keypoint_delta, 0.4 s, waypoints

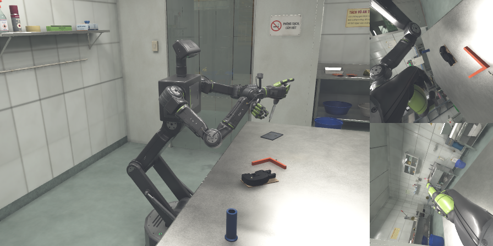R 517 295 1628, 53 -24 81, 84 23 -48, 0, tips 66 95 80, 22 47 77, 5 45 76, -12 44 75, -29 47 75. L 443 492 1657, 65 48 -59, 72 -15 68, 4, tips 17 -34 106, 18 -61 108, 6 -44 74, -10 -41 66, -22 -40 59. Base. Camera 749, -1 30 95, 100 2 0

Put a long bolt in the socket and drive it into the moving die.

R500499500500501500500501500t498501500i500500497m500500498r500501497l500500498 L494499507497500498503499504t501500500i500500500m500500500r500500500l500501501 B500500500
